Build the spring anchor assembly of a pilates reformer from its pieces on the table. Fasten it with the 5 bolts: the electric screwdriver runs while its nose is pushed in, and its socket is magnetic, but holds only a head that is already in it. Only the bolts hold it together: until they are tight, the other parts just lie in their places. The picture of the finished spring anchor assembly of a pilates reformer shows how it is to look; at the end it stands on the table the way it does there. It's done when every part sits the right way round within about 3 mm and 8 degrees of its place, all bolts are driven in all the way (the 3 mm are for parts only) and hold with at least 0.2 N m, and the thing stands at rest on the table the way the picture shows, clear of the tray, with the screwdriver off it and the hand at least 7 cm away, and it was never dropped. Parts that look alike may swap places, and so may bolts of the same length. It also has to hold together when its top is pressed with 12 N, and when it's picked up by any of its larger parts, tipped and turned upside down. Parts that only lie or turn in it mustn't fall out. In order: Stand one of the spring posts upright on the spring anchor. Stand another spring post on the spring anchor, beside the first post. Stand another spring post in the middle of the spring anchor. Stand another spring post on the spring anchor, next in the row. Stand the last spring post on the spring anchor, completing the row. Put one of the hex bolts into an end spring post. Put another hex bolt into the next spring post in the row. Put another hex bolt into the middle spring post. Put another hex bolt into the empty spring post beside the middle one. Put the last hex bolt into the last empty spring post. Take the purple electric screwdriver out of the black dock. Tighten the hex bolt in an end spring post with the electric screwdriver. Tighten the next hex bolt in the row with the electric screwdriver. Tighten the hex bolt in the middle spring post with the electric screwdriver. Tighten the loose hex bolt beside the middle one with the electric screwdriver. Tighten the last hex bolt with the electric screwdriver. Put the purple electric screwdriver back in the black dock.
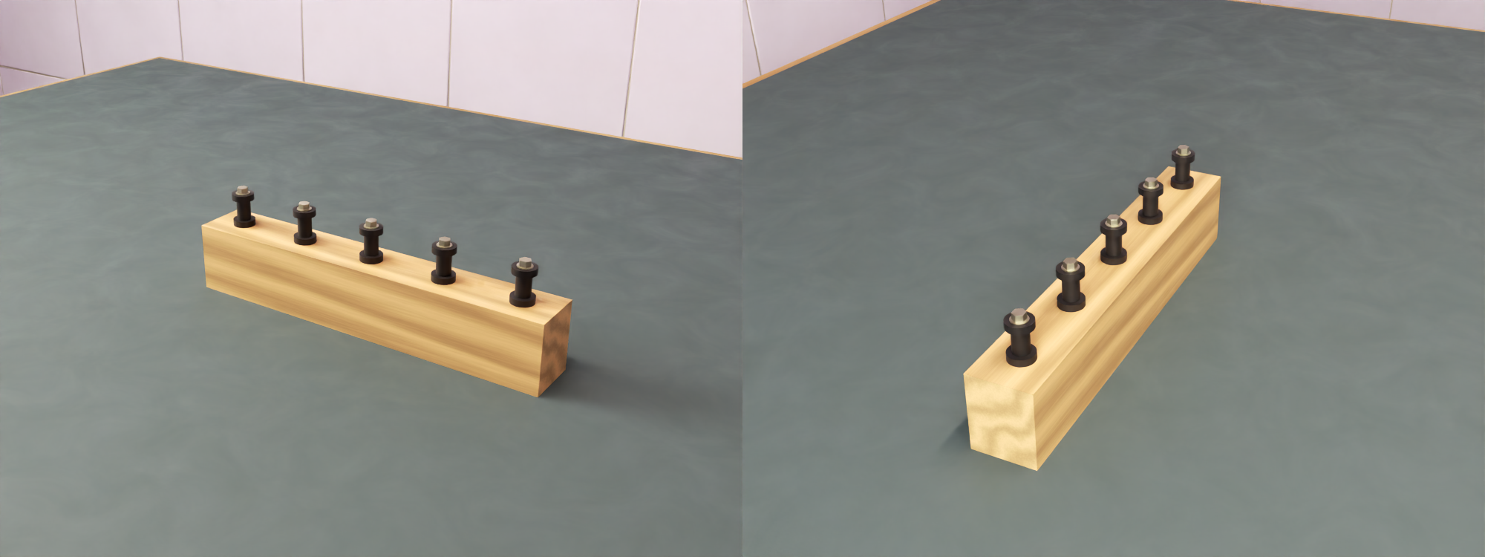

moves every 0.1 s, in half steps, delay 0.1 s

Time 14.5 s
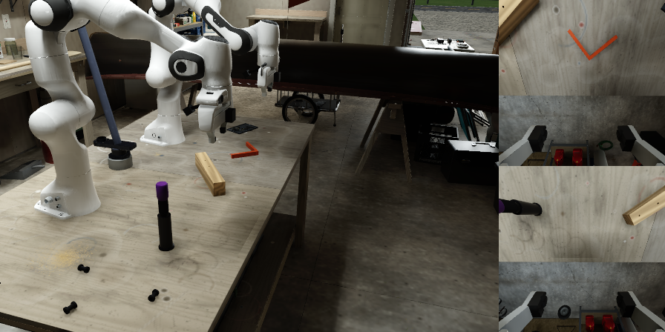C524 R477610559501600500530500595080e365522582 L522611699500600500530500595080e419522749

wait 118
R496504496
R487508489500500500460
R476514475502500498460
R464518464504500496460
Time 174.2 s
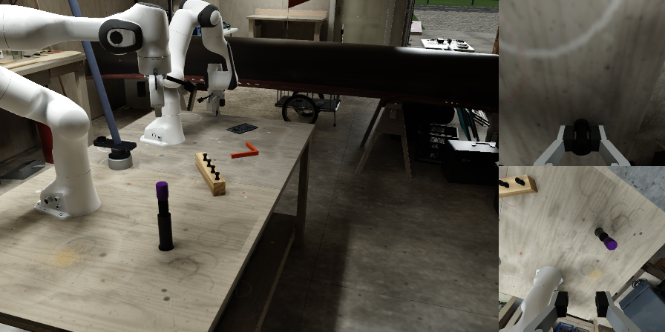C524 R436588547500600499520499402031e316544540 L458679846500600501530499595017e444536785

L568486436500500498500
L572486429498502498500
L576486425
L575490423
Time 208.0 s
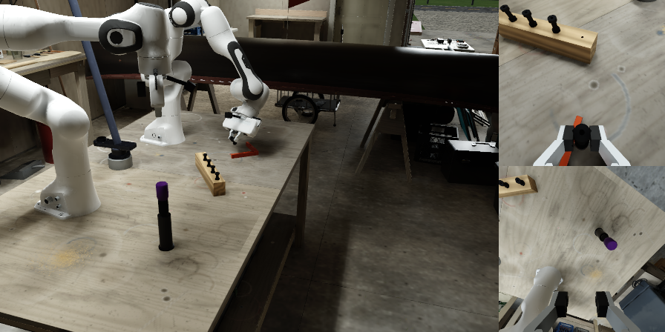C524 R436588547500600499520500402031e316544540 L483665700449570450435506575017e440531733

L430486440478504533500
L428486442478502533500
L430486444480502531500
L437490446482502529500
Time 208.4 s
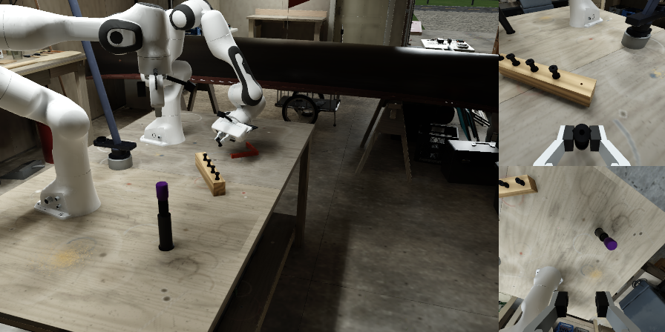C524 R436588547500600499520499402031e316544540 L468662687434548442435503576017e442534729

L443496449485502523500
L449504457489502517500
L462510466495500510500
L476514475
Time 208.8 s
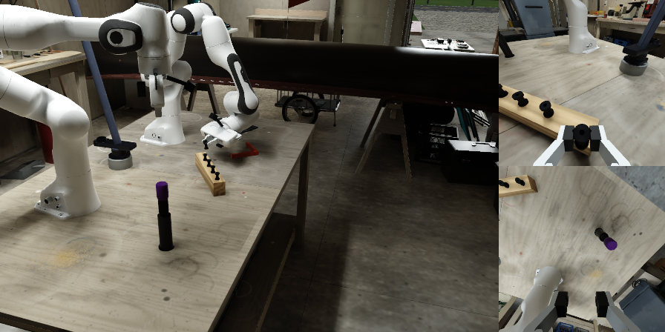C524 R436588547500600499520499402031e316544540 L455661676426529440437500577017e444537723

L491516487
L500518496
hold
hold
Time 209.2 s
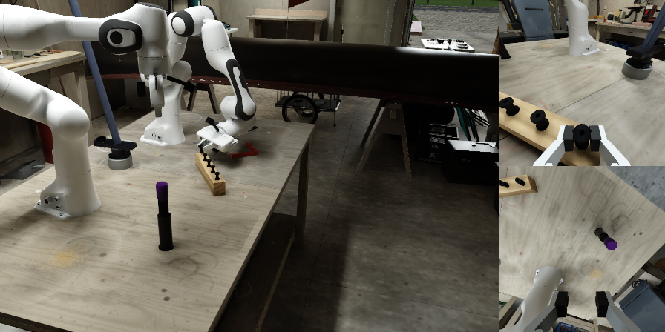C524 R436588547500600499520499402031e316544540 L452665673425528439437499577017e446540720

L500500500
hold
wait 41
L500504500
L498506498
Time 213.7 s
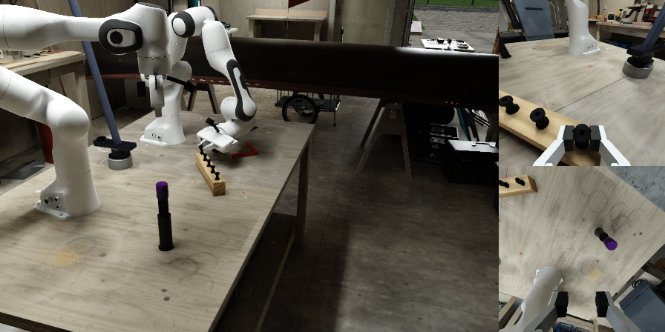C524 R436588547500600499520500402031e316544540 L452665673426528439436499577017e446540720

L498506498
L500504498498500500515
L500502500500500500514
L500500500500500500500
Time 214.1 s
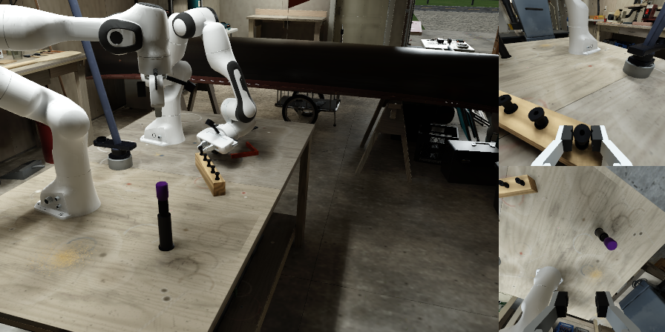C524 R436588547500600499520500402031e316544540 L452666673426527439436499577027e446541719

L500500500
L500500500
L502490504
L506480508
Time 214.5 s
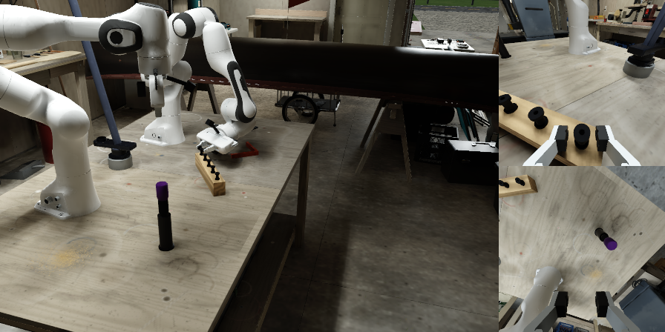C524 R436588547500600499520500402031e316544540 L452666673426527439437499577031e446541719

L511476515
L514478527502500498500
L523486545504500494500
L530498562505500490500
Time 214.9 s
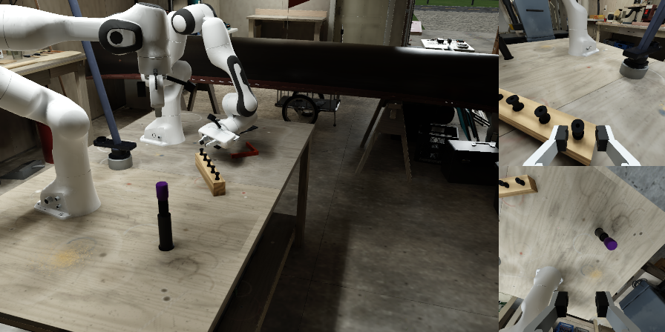C524 R436588547500600499520500402031e316544540 L454661677426529439436500577031e445538723

L535508580509502481500e492484525
L538514590512504475500
L538518590516504473500
L540522590516502471479
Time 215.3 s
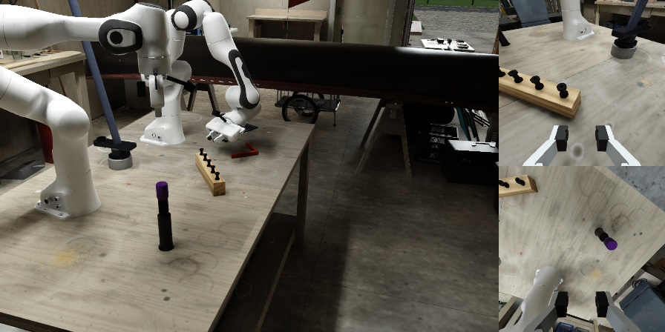C524 R436588547500600499520500402031e316544540 L462663695431544443437503578031e443534729

L542526590516502471500
L542530592516504471500
L542530592518504473500
L542530590518504473500
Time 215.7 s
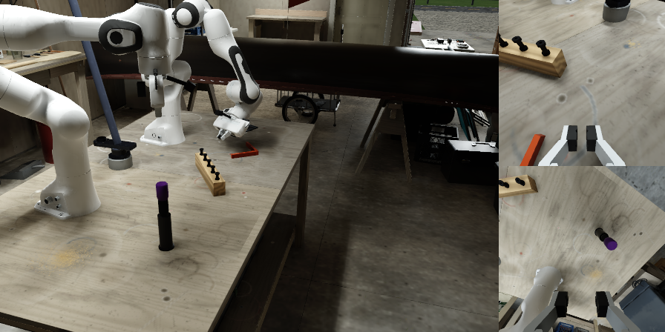C524 R436588547500600499520500402031e316544540 L472669717443566451440507580010e442531736

L542530588518504471500
L540530588518504471500
L540524592520504473500e504502502
L538520594520504473500
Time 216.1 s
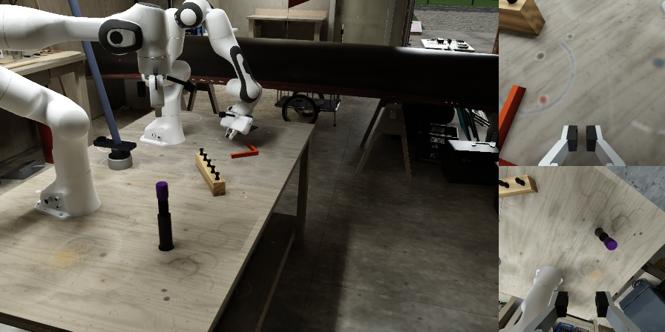C524 R436588547500600499520500402031e316544540 L480675734455580460444509582010e443531738

L536516596520504473500
L534514598520502473500
L534508596522504473500
L534504600522504473500
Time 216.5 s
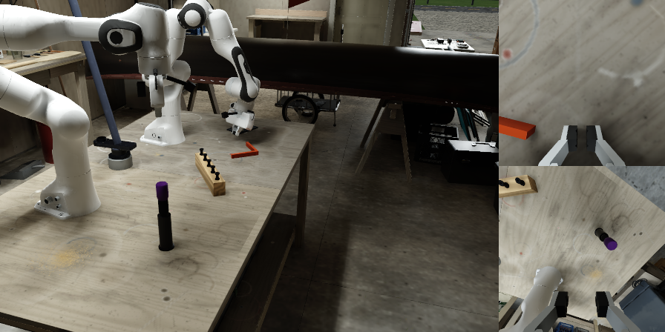C524 R436588547500600499520500402031e316544540 L488678755471592473447508585010e444532740

L534500602522504475500
L531498606522502475500
L528494600522502475500e516508505
L524494593523502479500
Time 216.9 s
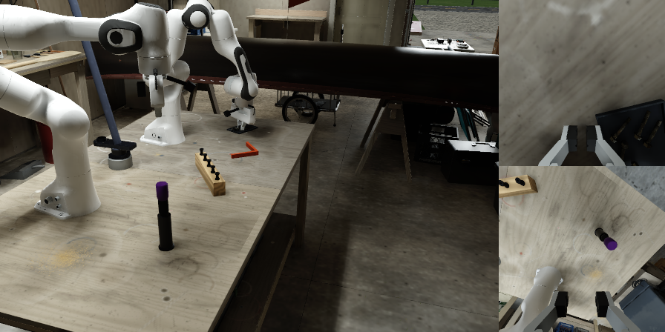C524 R436588547500600499520500402031e316544540 L495677778489599489451504587010e447532744

L521496579519502483500
L516500565511502489500
L513506547508500494500
L508512530
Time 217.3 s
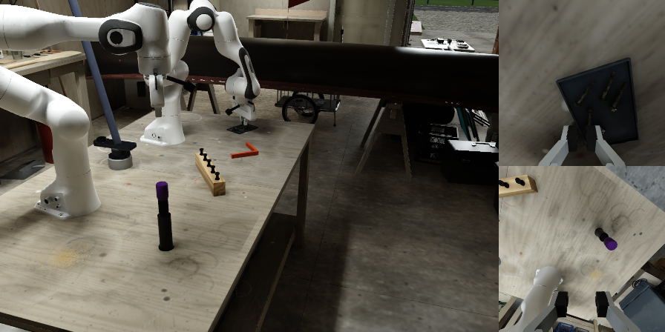C524 R436588547500600499520500402031e316544540 L499677794499600500452500588010e451534746

L505516514
L500518506
L500512500
hold
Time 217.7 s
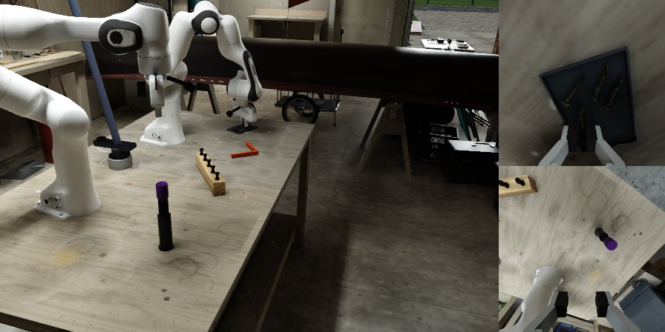C524 R436588547500600499520499402031e316544540 L499680797500600501452499588010e455537747

L500500500
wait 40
L500504500
L502508500
L502510500
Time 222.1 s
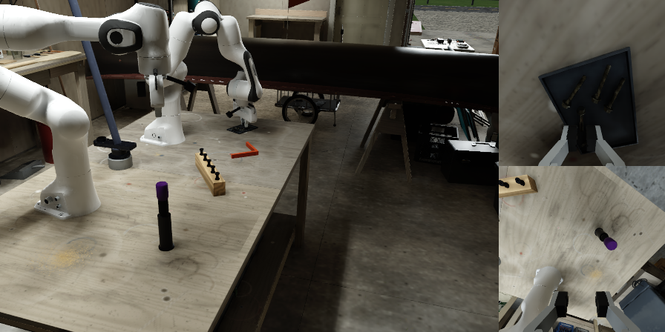C524 R436588547500600499520500402031e316544540 L499680796500600501452499588010e456538747

L500510500
L500510500
L500510500
L502508500
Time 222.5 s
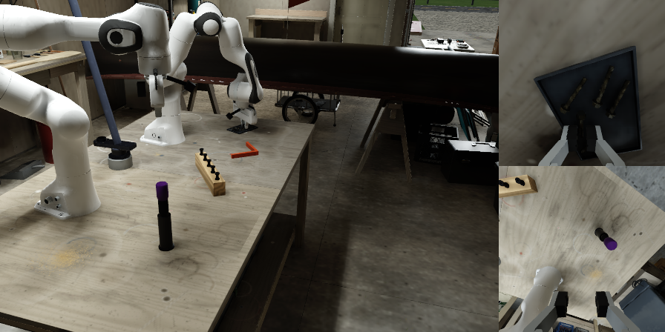C524 R436588547500600499520500402031e316544540 L500683796500600501452499588010e458540747

L500506500500498500506
L500504500
L500502500500500500500
hold
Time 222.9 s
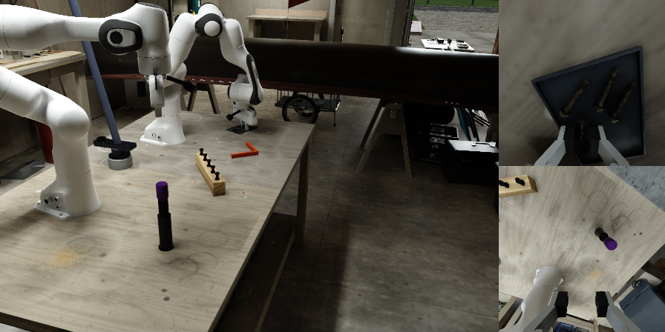C524 R436588547500600499520500402031e316544540 L500684796500600501451499587016e459541747

hold
L494500496
L488500495
L488500493
L490500493
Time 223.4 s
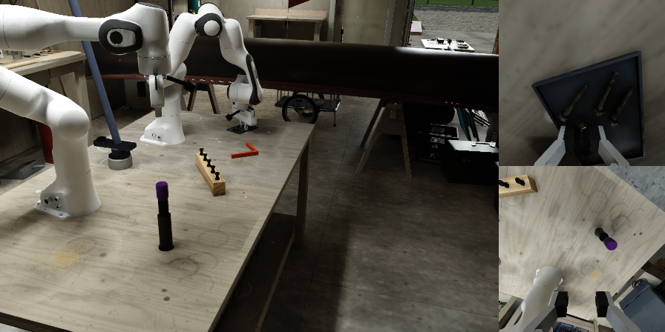C524 R436588547500600499520500402031e316544540 L498684796500600501452499587016e459540747

L488500493
L488500493
hold
hold
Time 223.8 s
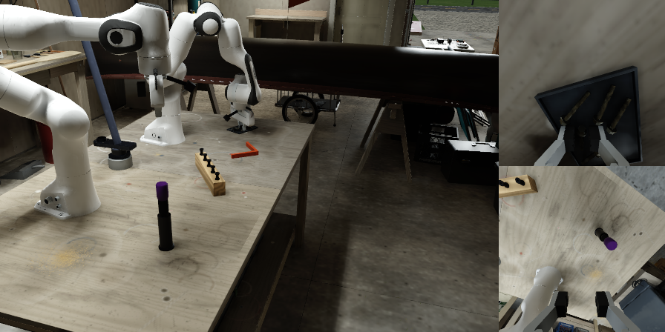C524 R436588547500600499520500402031e316544540 L496684794500600501451499587016e458539747

L500504500
L500506500
L500504500500500500484
hold
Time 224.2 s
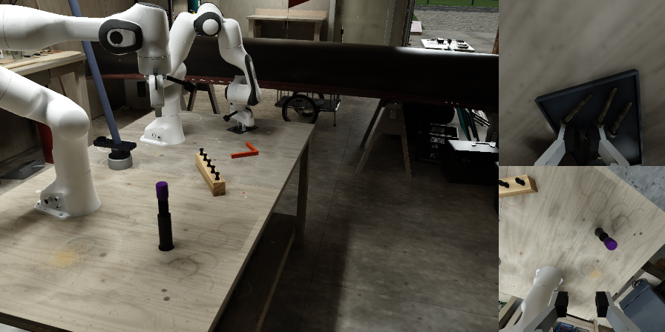C524 R436588547500600499520500402031e316544540 L496685794500600501451499587016e458540747

hold
hold
hold
hold
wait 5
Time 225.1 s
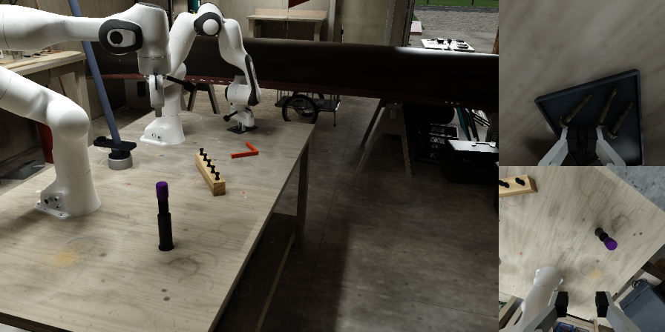C524 R436588547500600499520500402031e316544540 L496685794500600501451499587011e458540747

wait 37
L500492500
L500480498
L497474490
L495476482
L492482460496500502500
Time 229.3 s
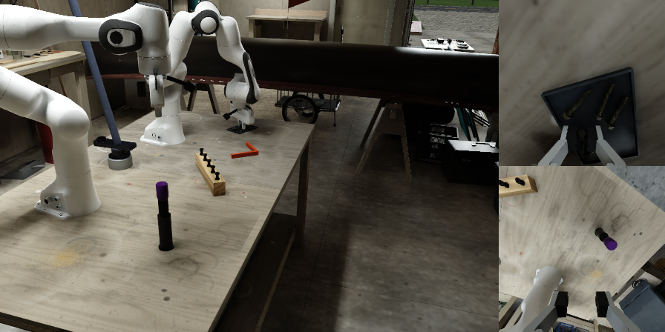C524 R436588547500600499520500402031e316544540 L495681793500600501451499587011e455537747

L486486437492502504500
L485490417487502509500
L486494403481502513500
L486494397477504517500
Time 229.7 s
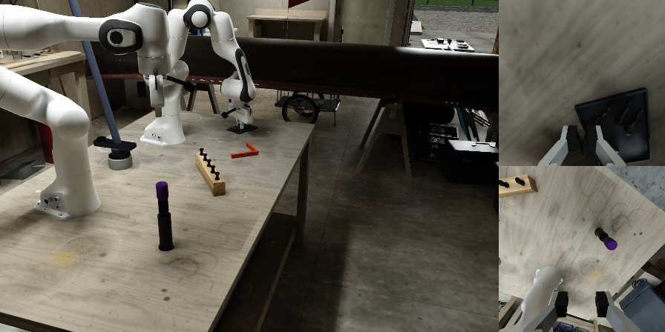C524 R436588547499600499520500402031e317544540 L493678780497600495452503588011e447532745

L483492393477504517500
L483492393477502519500
L485496395477504519500
L487494393477504519500e495502480
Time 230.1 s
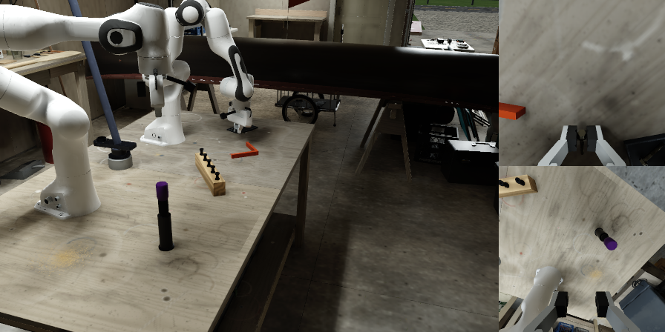C524 R436588547500600499520500402031e316544540 L490677757484597480452510587011e441530743

L485490391477502521500
L483486393479502521500
L486484399479504521500
L488478399481504521500
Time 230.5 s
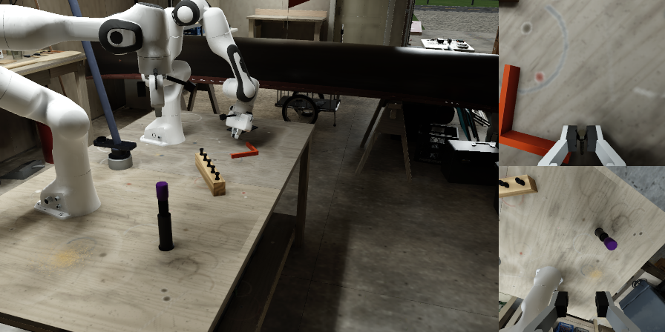C524 R436588547500600499520500402031e316544540 L486675734469589466452516586011e440530740

L488474397483502523500
L488474397483504523500
L488476399483504523500
L490476398483504523500
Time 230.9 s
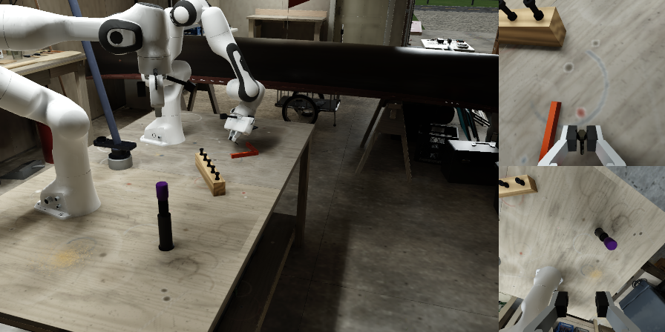C524 R436588547500600499520499402031e316544540 L483670712454578457452518586011e440531736

L490476396486504525500
L490476396488504525500e516522461
L491476394488502525500
L491476394488504525500
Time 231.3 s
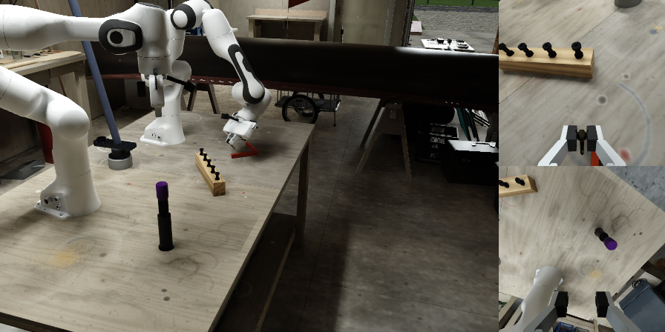C524 R436588547500600499520499402031e316544540 L480665690440564452451518585011e443534729

L492474396490504527500
L490476396490504527500
L492478396490504527500
L489478394492504527500
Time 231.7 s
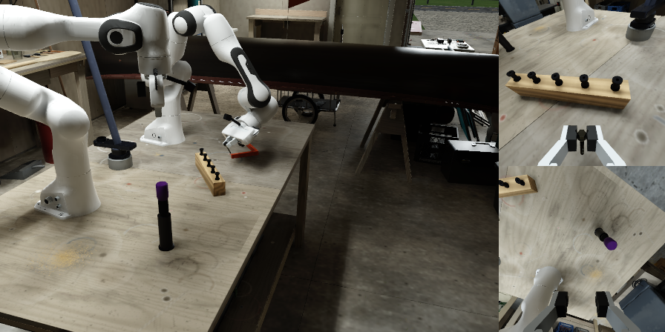C524 R436588547500600499520499402031e316544540 L478660667428549451451514586011e447540721

L489474394492504527500
L489474394492506527500e522546461
L492476398494506528500
L488478399494506528500
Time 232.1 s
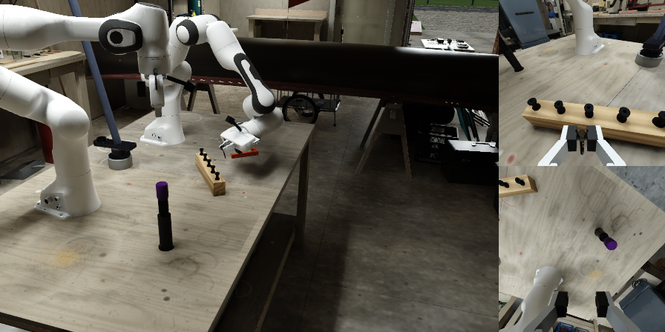C524 R436588547500600499520499402031e316544540 L475654644417531453453508588011e451549713

L486482403494504526500
L488484409495502522500
L495488416497500516500
L498496432497500508500
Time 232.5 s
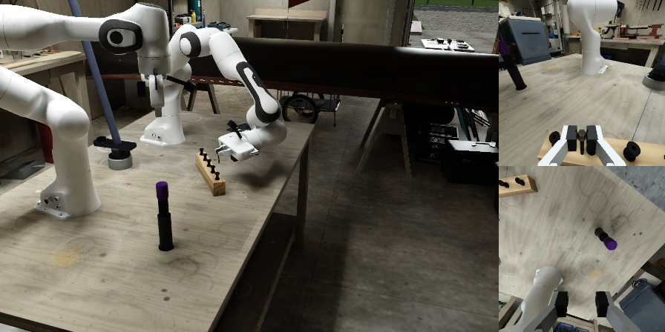C524 R436588547500600499520499402031e316544540 L472650621411513457457501590011e457563705

L499502450
L502510470
L503518486e499518488
L502518496
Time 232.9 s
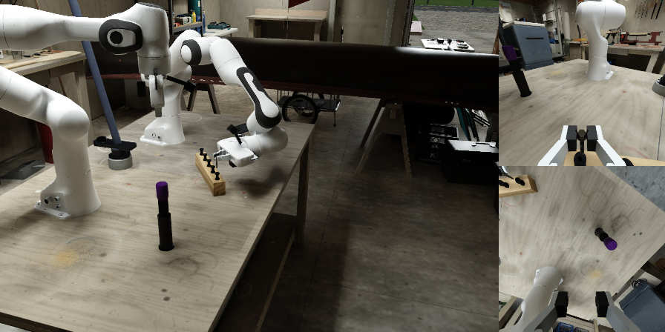C524 R436588547500600499520499402031e316544540 L471650612410510458457501591011e457568702

hold
hold
hold
hold
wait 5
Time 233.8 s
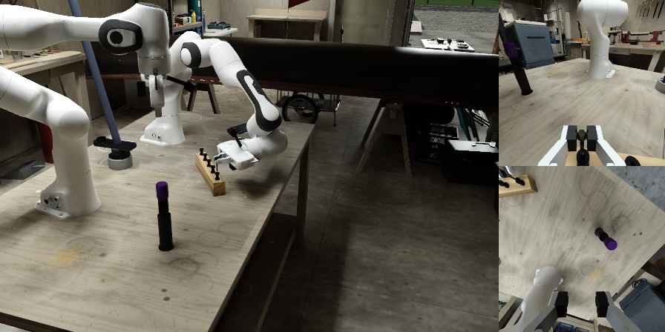C524 R436588547500600499520500402031e316544540 L471652612410510457457501590011e457569701

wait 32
L500502502
L502506502
L504508502
L502508502
L500504500
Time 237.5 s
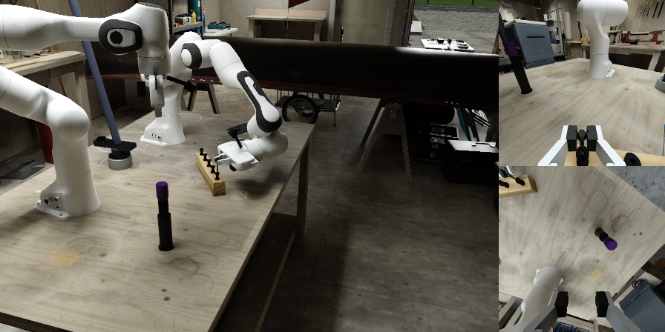C524 R436588547500600499520500402031e316544540 L472653612410510457457501590011e458570701

L500504500
L502504500
L500506500
L500506500
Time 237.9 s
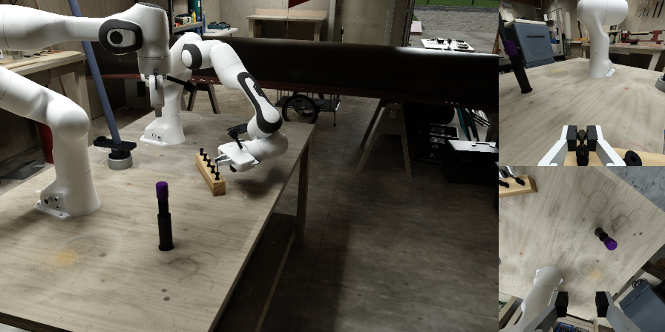C524 R436588547500600499520500402031e316544540 L472654612410510457457501590011e458571701

hold
hold
hold
hold
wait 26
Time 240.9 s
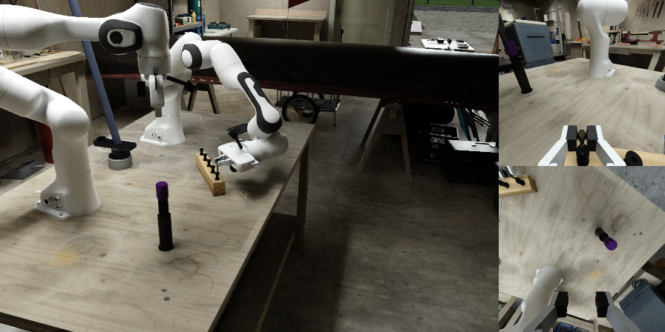C524 R436588547500600499520500402031e316544540 L472654612410510457457501590011e458571701

hold
L500502502
L500498502
hold
L498498498
hold
L500500500
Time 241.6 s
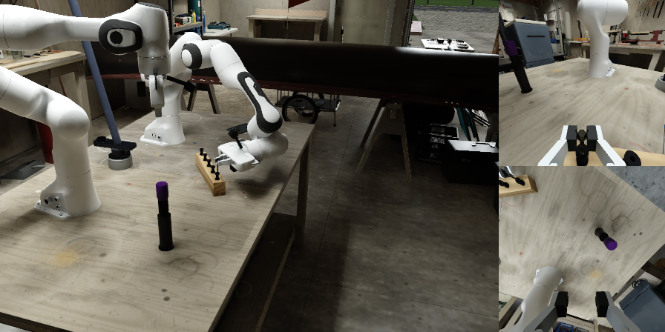C524 R436588547500600499520500402031e316544540 L472654612410510457457501590011e458570701

L502502502
L500504500
L498504500
L498506500
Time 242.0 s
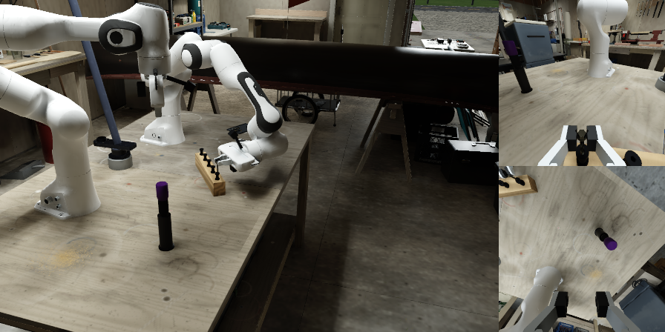C524 R436588547500600499520500402031e316544540 L472654612410510457457502590011e458571701

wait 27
L500504500
L502500500
L502498502
L500498502
L498498500
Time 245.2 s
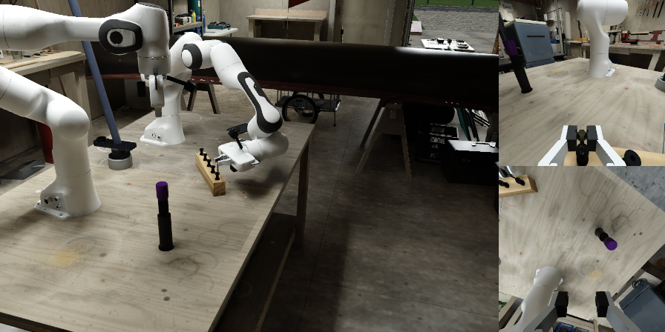C524 R436588547500600499520500402031e316544540 L472654612410510457457501590011e458571701

hold
L498502500
hold
L500504500
L500504500
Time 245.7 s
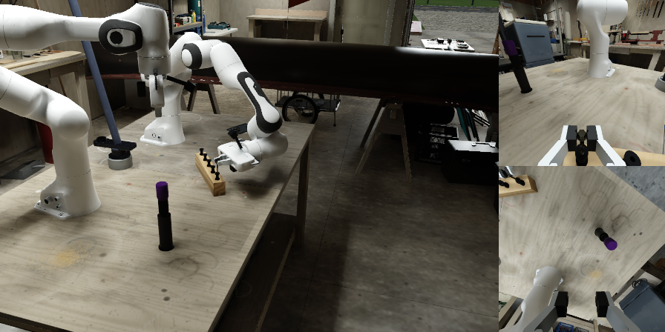C524 R436588547500600499520500402031e316544540 L472654612410510457457501590011e458570701

L500506500
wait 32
L500502500
L500498500
hold
L500498498
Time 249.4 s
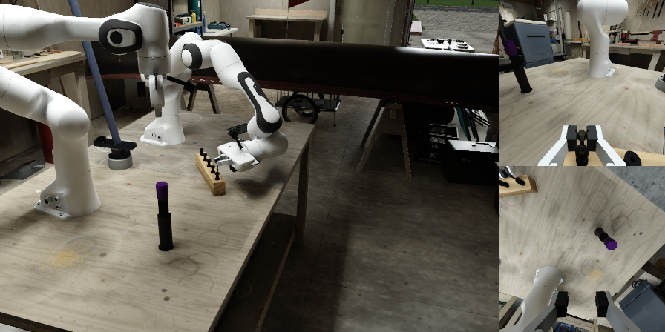C524 R436588547500600499520500402031e316544540 L472654612410510457457501590011e458571701

L500500498
hold
L500502500
L500504500
L498504500
L498506500
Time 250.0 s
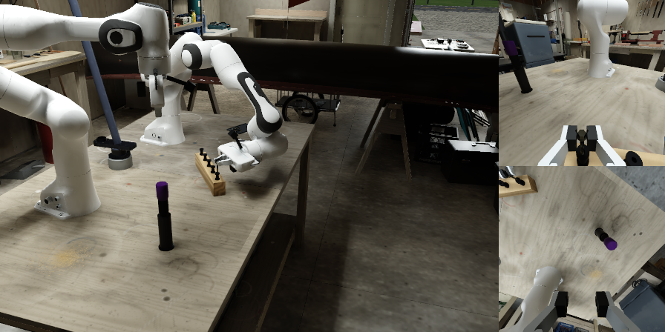C524 R436588547500600499520500402031e316544540 L472654612410510457457501590011e458571701

hold
hold
hold
hold
hold
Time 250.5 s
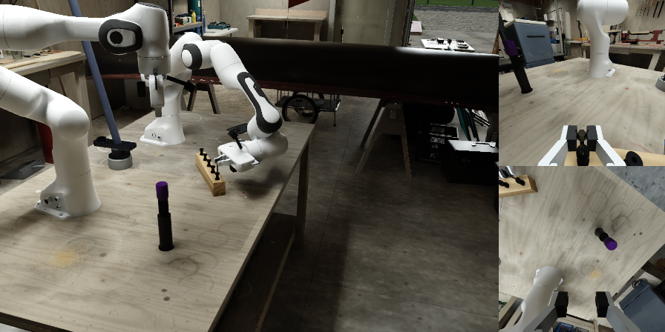C524 R436588547500600499520500402031e316544540 L472654612410510457457501590011e458571701

hold
hold
hold
hold
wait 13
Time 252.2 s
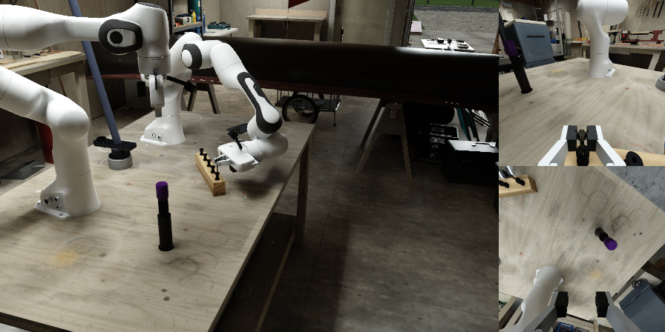C524 R436588547500600499520500402031e316544540 L472654612410510457457501590011e458571701

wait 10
L500504502
L500500500
L502496500
hold
L500496502
L498500502
L500502500
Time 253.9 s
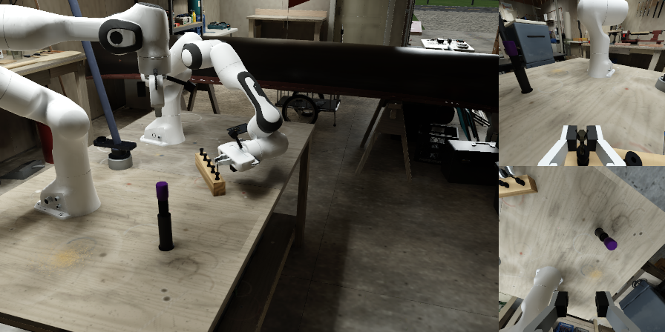C524 R436588547500600499520500402031e316544540 L472654612410510457457501590011e458570701

L500504498
L500506500
hold
L498506502
